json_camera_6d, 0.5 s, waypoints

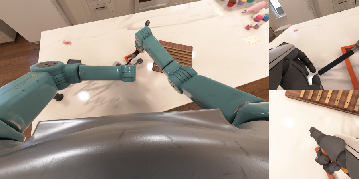R 3 -318 652, -55 -46 69, 55 43 72, 0, tips 67 94 79, 22 39 66, 5 35 56. L -78 -129 593, 14 6 99, 83 54 -15, 2, tips 18 -34 106, 18 -60 108, 7 -43 74. Base. Head -4 68. Camera 550, 0 -38 -93
{"right": {"position": [0.003, -0.318, 0.652], "rotation": [0.627, -0.779, -0.017, 0.548, 0.426, 0.720], "gripper": 0.000, "thumb": [0.067, 0.094, 0.079], "index": [0.022, 0.039, 0.066], "middle": [0.005, 0.035, 0.056]}, "left": {"position": [-0.078, -0.129, 0.593], "rotation": [0.541, -0.841, -0.027, 0.829, 0.538, -0.152], "gripper": 0.002, "thumb": [0.018, -0.034, 0.106], "index": [0.018, -0.060, 0.108], "middle": [0.007, -0.043, 0.074]}, "base": [0.000, 0.000, 0.000], "head": [-0.068, 1.186]}

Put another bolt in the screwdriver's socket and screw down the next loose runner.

{"right": {"position": [0.006, -0.322, 0.653], "rotation": [0.627, -0.779, -0.012, 0.548, 0.430, 0.717], "gripper": 0.000, "thumb": [0.063, 0.096, 0.079], "index": [0.022, 0.041, 0.061], "middle": [0.005, 0.039, 0.055]}, "left": {"position": [-0.078, -0.128, 0.593], "rotation": [0.541, -0.841, -0.027, 0.829, 0.538, -0.152], "gripper": 0.002, "thumb": [0.018, -0.034, 0.106], "index": [0.018, -0.060, 0.108], "middle": [0.007, -0.044, 0.073]}, "base": [0.000, 0.000, 0.000], "head": [-0.067, 1.186]}
